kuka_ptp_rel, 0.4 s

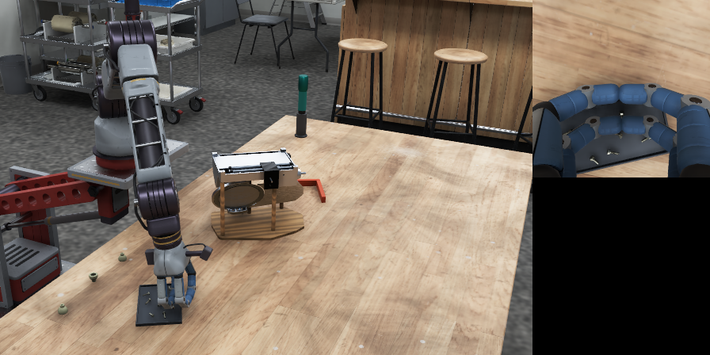R joints 47 54 85 13 38 17, 768 -465 19, 15 4 -99, 28 -96 0, 0, tips 18 -8 127, 18 5 126, -18 7 127, -18 -6 127. Torso joints 380. Base. Camera 1390 -1455 825, -36 84 -40, 91 41 2

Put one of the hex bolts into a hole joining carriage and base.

PTP_REL {A1 0.03, A2 0.82, A3 -0.07, A4 0.22, A5 -0.73, A6 -0.31}
GRIP(9.1)
SET_thumb({thumb_x 0.0, thumb_y -2.8, thumb_z 1.5})
SET_index({index_x 0.0, index_y 4.9, index_z 2.7})
SET_middle({middle_x 0.0, middle_y 4.9, middle_z 2.6})
SET_ring({ring_x 0.0, ring_y -4.7, ring_z 2.5})
